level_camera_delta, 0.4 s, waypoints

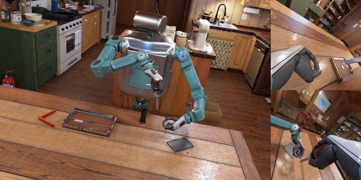R 199 592 1227, 15 98 -9, 63 -16 -76, 25, tips 14 26 124, 23 66 125, 6 66 124. L 261 781 1191, -87 25 43, 31 -40 86, 0, tips 18 -39 106, 20 -51 107, 6 -45 63. Base. Camera 911, 5 44 90, 99 -12 0

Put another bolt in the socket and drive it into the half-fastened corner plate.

R499498500500500500485t503532487i498486495m501487495 L462466525505545553500t501495497i500504498m500500500 B500500500
